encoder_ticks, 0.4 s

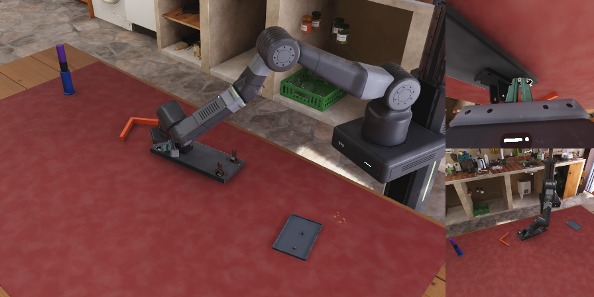R joints 15 73 49 -37 60 103, 705 -346 37, -8 -51 -86, 99 -15 0, 6. Torso joints 438. Base. Camera 1177 884 971, -40 -71 -59, -87 49 0
2219,2881,2601,1631,2728,3222,6,438,0,0,2048

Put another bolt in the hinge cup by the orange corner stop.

2219,2884,2602,1630,2725,3224,0,438,0,0,2048
